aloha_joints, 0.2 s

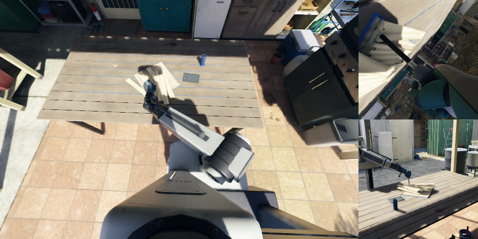R joints -50 65 53 -104 -42 26, 583 374 150, 87 -47 -13, 46 88 -11, 0, tips 36 63 103, 19 31 73, 5 29 73, -8 25 71, -20 29 72. Torso joints 690. Base. Camera 10 174 884, 36 1 -93, 3 -100 0
[-0.871, 1.133, 0.053, -1.814, -0.730, 0.454, 0.00, 0.036, 0.063, 0.103, 0.019, 0.031, 0.073, 0.005, 0.029, 0.073, -0.008, 0.025, 0.071, -0.020, 0.029, 0.072, 0.690, 0.000, 0.000, 0.000]

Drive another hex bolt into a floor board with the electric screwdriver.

[-0.872, 1.134, 0.051, -1.812, -0.720, 0.456, 0.00, 0.034, 0.065, 0.102, 0.019, 0.028, 0.062, 0.005, 0.030, 0.068, -0.008, 0.027, 0.053, -0.018, 0.028, 0.047, 0.690, 0.000, 0.000, -0.001]
